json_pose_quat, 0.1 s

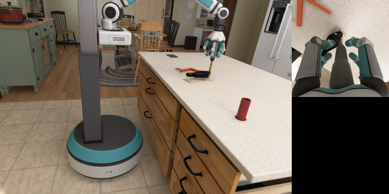R 692 -220 936, 0 1 -100, -6 -100 -1, 54, tips 0 -35 147, 33 -11 146, 21 28 147, -20 28 146, -33 -10 146. Base. Camera -59 -1352 1184, 24 88 -41, 97 -24 6
{"arm": {"position": [0.692, -0.220, 0.936], "rotation": [0.003, -1.000, 0.029, 0.001], "gripper": 0.054, "thumb": [0.000, -0.035, 0.147], "index": [0.033, -0.011, 0.146], "middle": [0.021, 0.028, 0.147], "ring": [-0.020, 0.028, 0.146], "little": [-0.033, -0.010, 0.146]}, "base": [0.000, 0.000, 0.000]}

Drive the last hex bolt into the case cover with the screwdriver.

{"arm": {"position": [0.692, -0.220, 0.935], "ring": [-0.020, 0.029, 0.146], "little": [-0.034, -0.010, 0.146]}}
